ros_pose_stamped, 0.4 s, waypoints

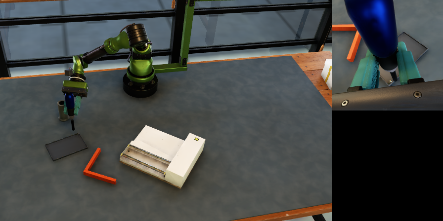R 273 -334 135, 84 -27 -48, -30 -95 0, 29. Camera 1477 -307 1243, -70 21 -68, 23 97 7
pose: {position: {x: 0.2727, y: -0.3344, z: 0.1354}, orientation: {x: 0.850, y: -0.131, z: 0.504, w: 0.079}}
gripper: {position: 0.0294}

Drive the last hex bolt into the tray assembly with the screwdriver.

pose: {position: {x: 0.2750, y: -0.3286, z: 0.1288}, orientation: {x: 0.852, y: -0.102, z: 0.509, w: 0.061}}
gripper: {position: 0.0000}
